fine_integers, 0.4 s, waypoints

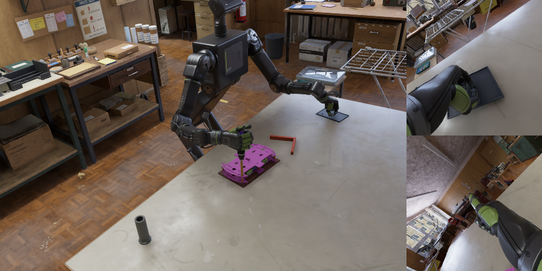R 511 -437 1014, 50 86 3, 86 -50 8, 0, tips 66 95 80, 22 42 74, 5 40 74, -12 38 72, -28 41 73. L 566 274 764, 21 -2 -98, -12 -99 0, 0, tips 18 -40 105, 19 -53 107, 7 -45 63, -10 -43 56, -22 -42 51. Base. Camera 1198 -1470 1759, -59 62 -52, 76 64 -9
51098,-43700,101450,-15384,-9681,-16613,0,6633,9470,7981,2211,4219,7393,522,4050,7351,-1168,3814,7235,-2803,4096,7311,56609,27390,76354,31071,-1906,3281,0,1759,-4024,10526,1905,-5299,10693,686,-4494,6285,-979,-4277,5572,-2194,-4190,5070,0,0,0

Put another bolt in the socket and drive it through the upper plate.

51119,-43733,100877,-15342,-9623,-16613,0,6492,9551,7926,2247,4304,6903,526,4155,6849,-1204,3902,6819,-2824,4134,7129,56552,27434,75895,31320,1186,3178,0,1856,-4512,10294,1966,-4812,10388,686,-4502,6287,-997,-4216,5623,-2161,-4191,5066,4,2,1
